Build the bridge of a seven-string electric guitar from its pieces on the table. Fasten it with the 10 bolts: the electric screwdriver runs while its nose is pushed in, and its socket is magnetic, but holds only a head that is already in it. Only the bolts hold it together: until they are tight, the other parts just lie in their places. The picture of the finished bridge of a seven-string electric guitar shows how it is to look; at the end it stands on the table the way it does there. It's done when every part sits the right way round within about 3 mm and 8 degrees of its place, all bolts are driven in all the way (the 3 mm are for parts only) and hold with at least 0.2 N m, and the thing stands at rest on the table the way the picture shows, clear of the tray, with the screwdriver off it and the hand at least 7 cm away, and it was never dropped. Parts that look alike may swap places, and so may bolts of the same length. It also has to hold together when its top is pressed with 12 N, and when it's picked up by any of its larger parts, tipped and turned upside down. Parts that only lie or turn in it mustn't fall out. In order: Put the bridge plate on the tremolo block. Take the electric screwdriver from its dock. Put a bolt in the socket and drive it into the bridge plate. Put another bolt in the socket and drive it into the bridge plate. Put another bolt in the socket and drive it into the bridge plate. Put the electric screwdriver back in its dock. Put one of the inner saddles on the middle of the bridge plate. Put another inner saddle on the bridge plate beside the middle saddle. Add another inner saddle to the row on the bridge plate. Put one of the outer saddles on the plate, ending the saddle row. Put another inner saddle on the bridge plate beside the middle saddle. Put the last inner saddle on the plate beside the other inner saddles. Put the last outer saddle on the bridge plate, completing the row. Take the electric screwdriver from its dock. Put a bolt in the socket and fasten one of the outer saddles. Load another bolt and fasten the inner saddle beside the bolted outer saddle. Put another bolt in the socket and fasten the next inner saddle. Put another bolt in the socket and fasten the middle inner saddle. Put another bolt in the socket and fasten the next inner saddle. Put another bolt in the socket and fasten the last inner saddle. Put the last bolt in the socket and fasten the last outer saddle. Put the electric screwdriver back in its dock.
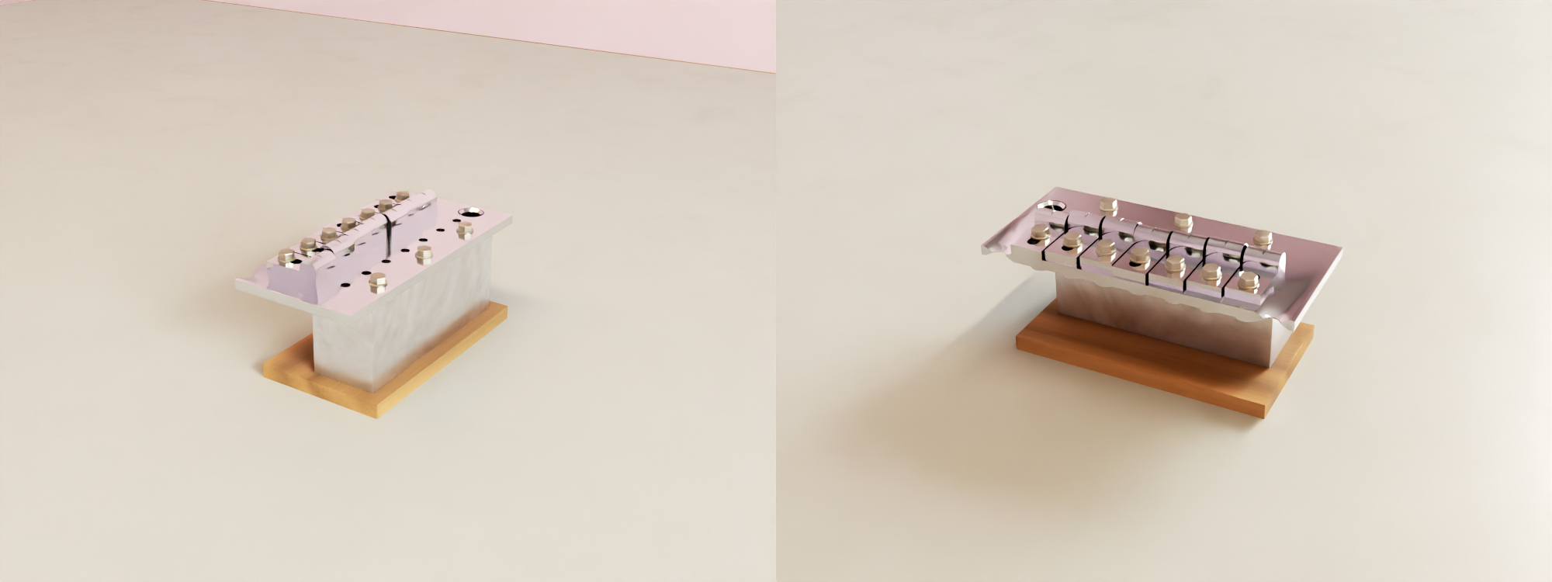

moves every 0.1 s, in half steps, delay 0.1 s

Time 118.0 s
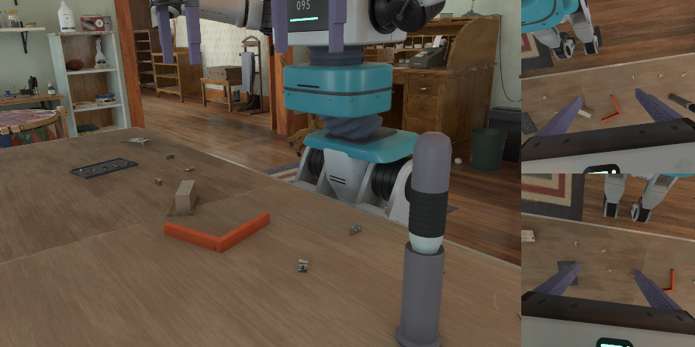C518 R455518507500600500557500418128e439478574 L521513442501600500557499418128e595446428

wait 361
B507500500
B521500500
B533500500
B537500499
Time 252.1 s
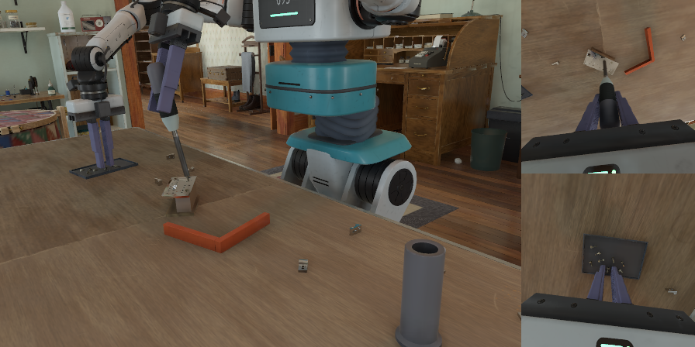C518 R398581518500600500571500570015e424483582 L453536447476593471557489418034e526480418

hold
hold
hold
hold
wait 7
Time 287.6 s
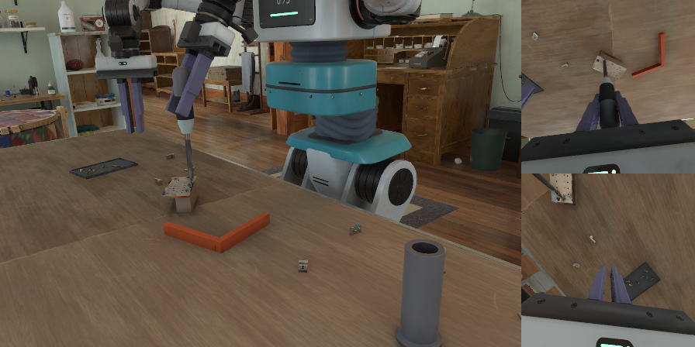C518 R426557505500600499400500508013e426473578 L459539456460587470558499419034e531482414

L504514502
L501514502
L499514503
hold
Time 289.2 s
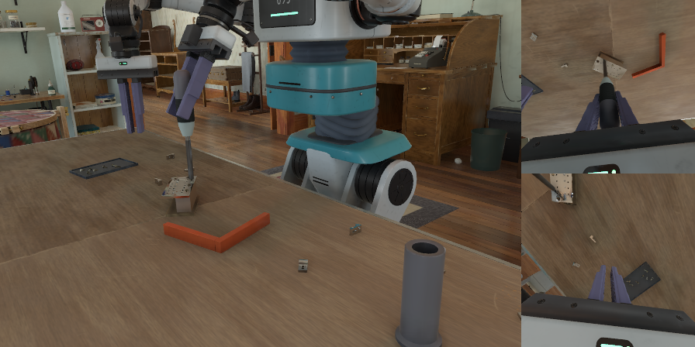C518 R426557505500600499400500508013e426473578 L460540456460586470558499419034e530483415

hold
L503516501
hold
hold
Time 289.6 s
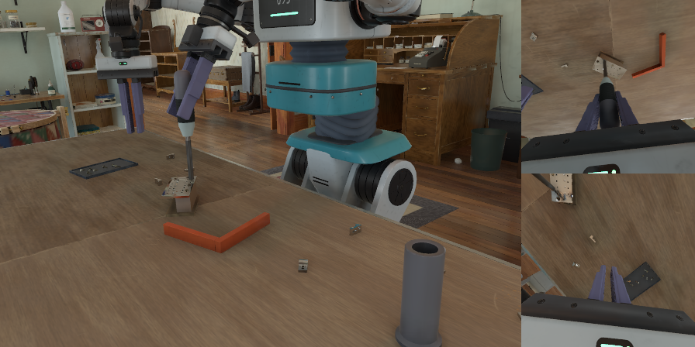C518 R426557505500600499400500508013e426473578 L460540456459586470558499419034e530483414

hold
hold
L503516501
hold
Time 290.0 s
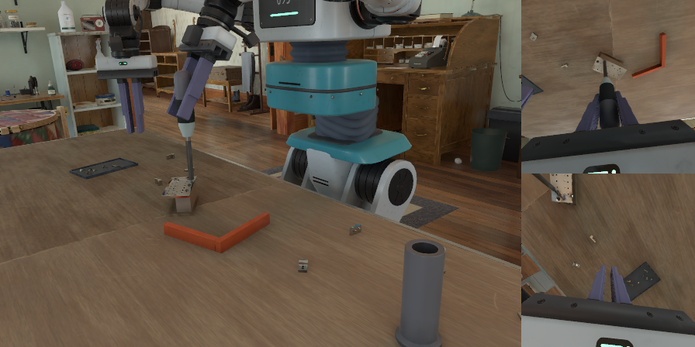C518 R426557505500600499400500508013e426473578 L460540456459586470558499419034e530483414

hold
hold
L502516499
hold
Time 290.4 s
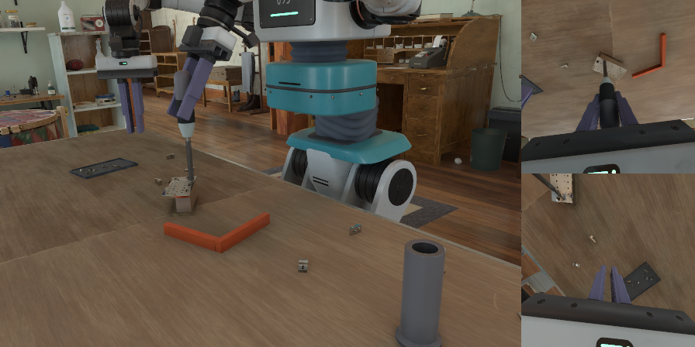C518 R426557505500600499400500508013e426473578 L460541456459586470558499419034e531483414

hold
hold
hold
hold
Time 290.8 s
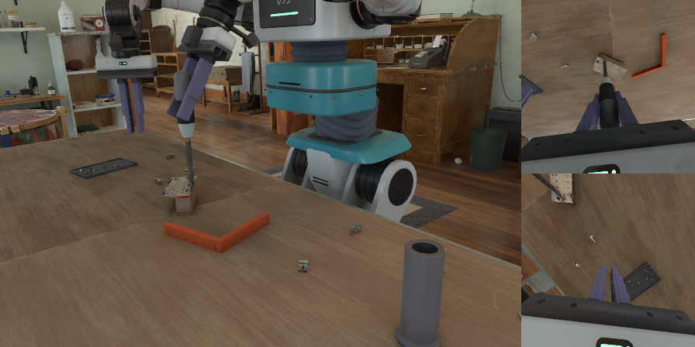C518 R426557505500600499400500508013e426473578 L460541456459586470558499419034e531483414

L503514501
hold
hold
hold
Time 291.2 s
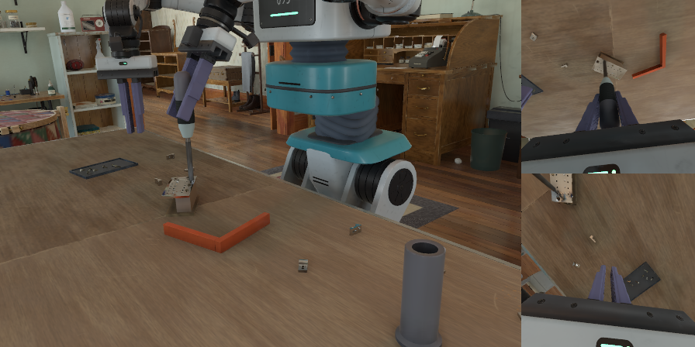C518 R426557505500600499400500508013e426473578 L460541456460586470559499419034e531483414

hold
hold
hold
hold
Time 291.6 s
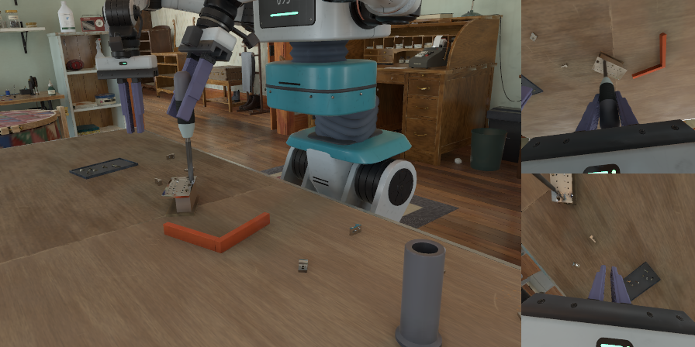C518 R426557505500600499400500508013e426473578 L460541456459586470558499419034e531483414

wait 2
L503510501
L500506500
L500502500
L498494501
L497486499
L496478498
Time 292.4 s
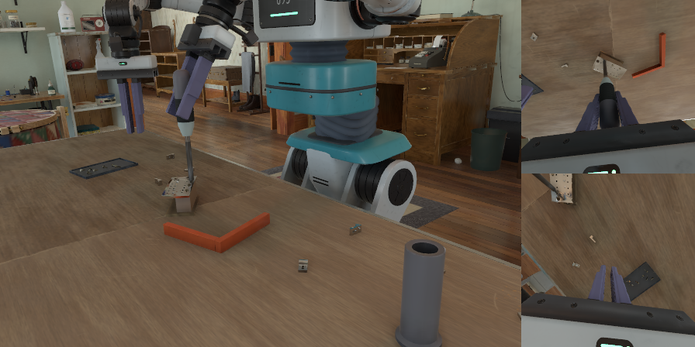C518 R426557505500600499400500508013e426473578 L459540456460587470558499419034e530483414

L498464494
L503462491
L510456479500502500500
L516450467e539474483
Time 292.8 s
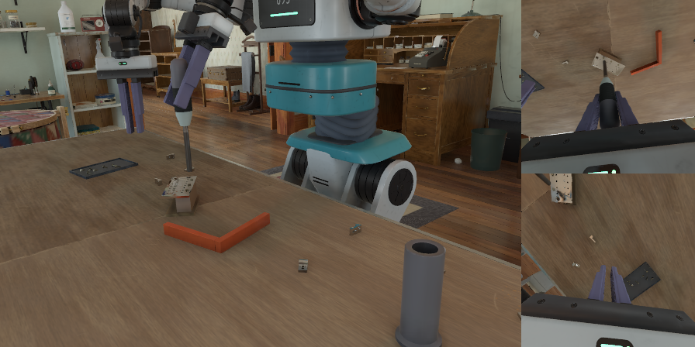C518 R426557505500600499400500508013e426473578 L459533454460587471558499418034e533479413

L526440456500502500500
L535436448500502500500
L542438440500502500500
L548450431500502500500
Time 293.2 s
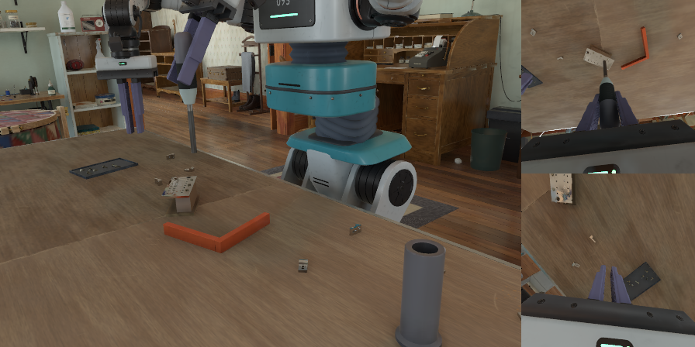C518 R426557505500600499400500508013e426473578 L466520443460587472556499417034e547474408

L551466422500504500500e591500474
L553482418
L558494417499502498500
L558500417499502498500
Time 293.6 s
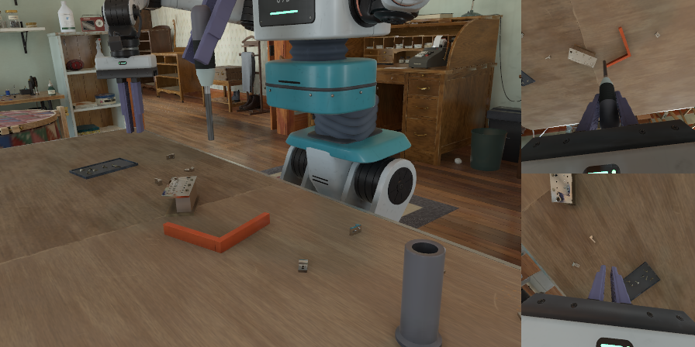C518 R426557505500600499400500508013e426472578 L477514426459587473554500416034e568477403

L557498416500504500500
L555496414
L555496414499502498500
L557498416499502498500
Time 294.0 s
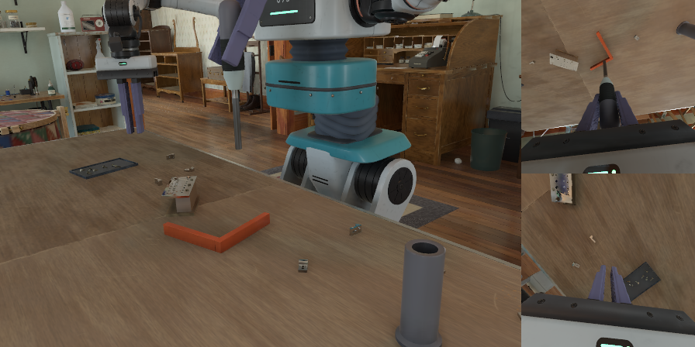C518 R426557505500600499400500508013e426472578 L488514410458587475552500414034e583481404

L560500414
L563500411498502501500
L561496412498504501500
L563494414499504498500
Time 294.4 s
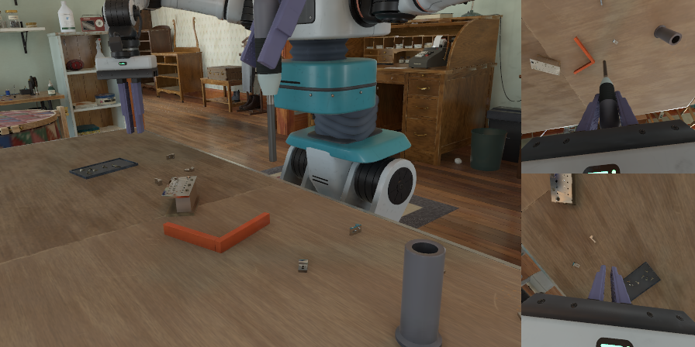C518 R426557505500600499400500508013e426472578 L501514391458587475550500414034e599485408

L561496412499502498500
L563500411499502498500
L563502414498502501500
L560504418498502501500
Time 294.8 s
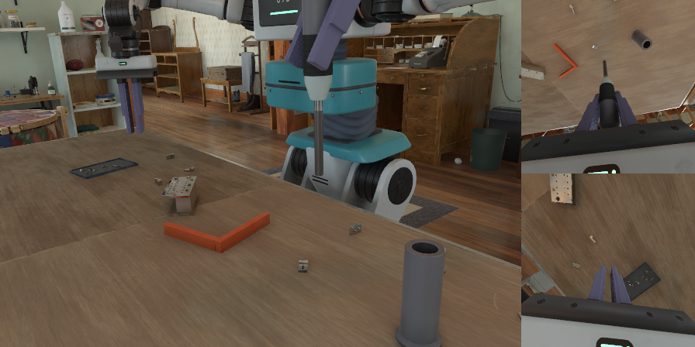C518 R426557505500600499400500508013e426472578 L516514369457587477547500412034e609486412

L557502420499502498500
L554504423499502498500
L548506431497502499500
L541510443498502501500
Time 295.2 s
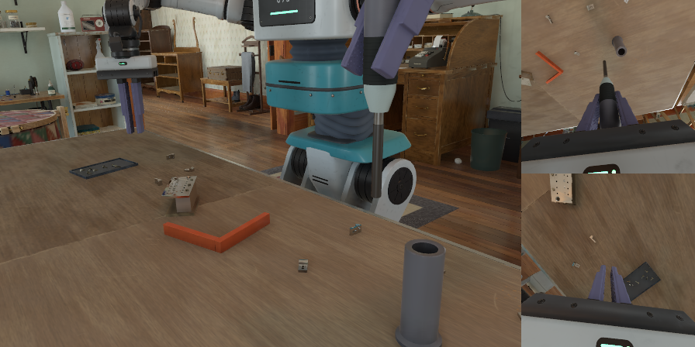C518 R426557505500600499400500508013e426472578 L529515351457587478545500411034e610487412

L528514459
L516516474499500498500
L508514487
L504508495
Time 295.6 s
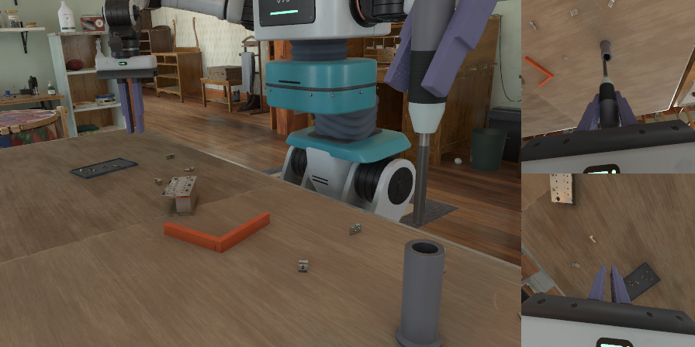C518 R426557505500600499400500508013e426472578 L534518343457587478545499410034e609487412

L502502499500500500500
hold
hold
hold
hold
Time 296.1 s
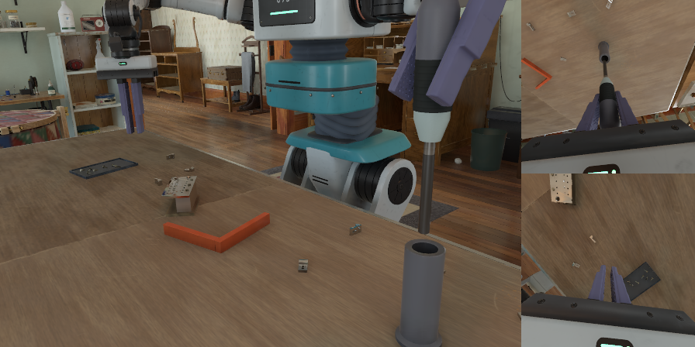C518 R426557505500600499400500508013e426472578 L534519343457587478544499410034e609487412

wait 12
L500502500
L502506499
L503520498
L505536497
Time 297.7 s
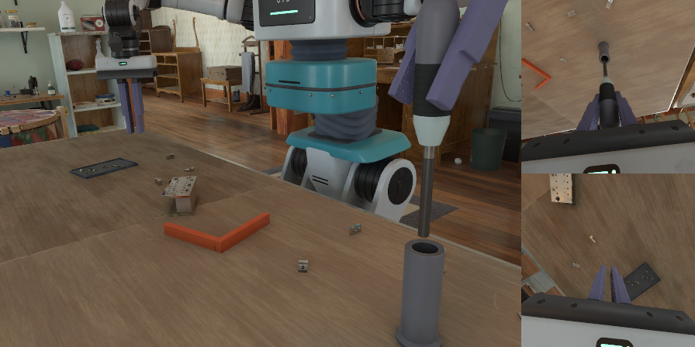C518 R426557505500600499400500508013e426472578 L535521342457587478544499410034e610487412

L502550496
L500560500
L498564501
L501564502
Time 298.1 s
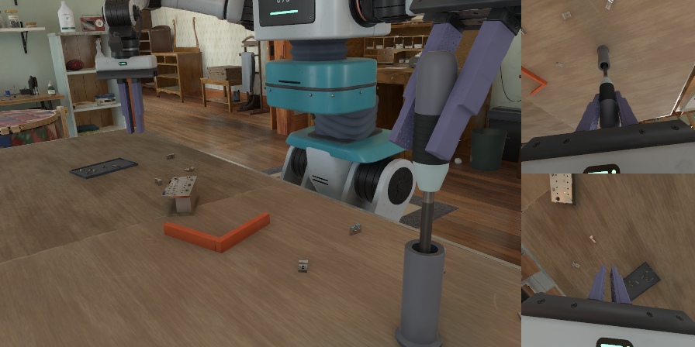C518 R426557505500600499400500508013e426472578 L535533342457587478544499410034e612488414

L503554501
L503542501
L503532501
L503526501
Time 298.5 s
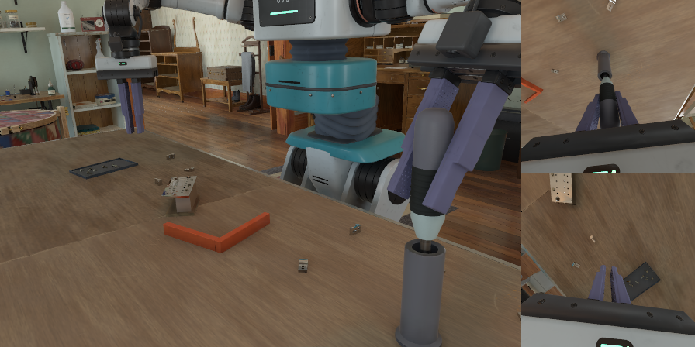C518 R426557505500600499400500508013e426472578 L535545342457587478544499410034e613488415

L501520502
L502516503
L501510502
hold
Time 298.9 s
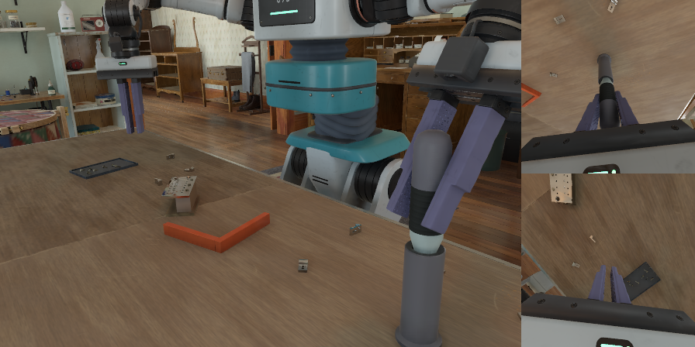C518 R426557505500600499400500508013e426472578 L535550342456587478544499410034e614489415

L501500497
L501500497
hold
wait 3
L501502497498500501540
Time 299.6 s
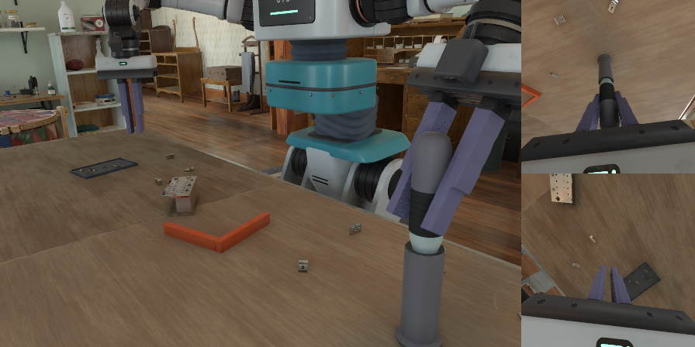C518 R426557505500600499400500508013e426472578 L535550342457587478544500410034e614489415

L501502497498500501540
L501502497500500500540
L499502498499500498538
hold
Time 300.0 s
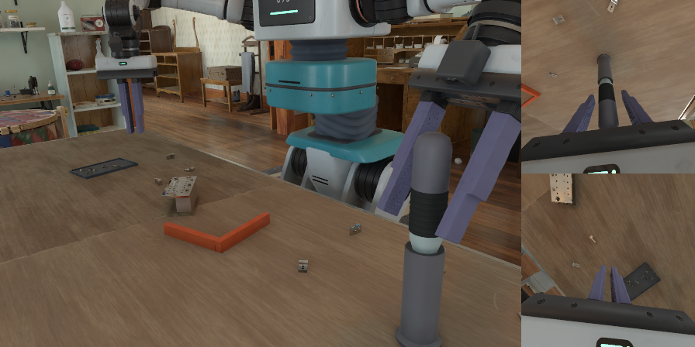C518 R426557505500600499400500508013e426472578 L535550342456587478545500411074e614489415

L501500502500500500500
hold
hold
L500500500
